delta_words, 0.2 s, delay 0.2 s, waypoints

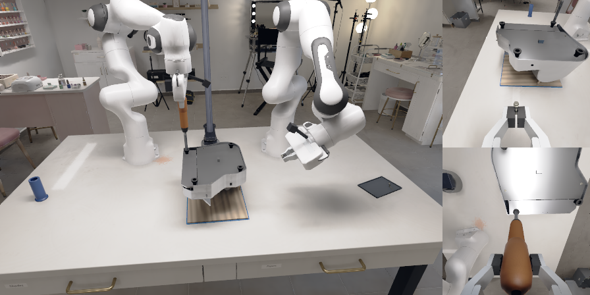R -148 315 950, 1 100 0, 7 0 -100, 35. L 219 480 825, -86 51 -6, -10 -4 99, 2. Camera 695, -1 47 88, 100 2 0

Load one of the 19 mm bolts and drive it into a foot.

R left 1 down 2 cw 1 close 10 L left 86 up 37 near 18 tipnear 2 cw 1 tipleft 13 open 3
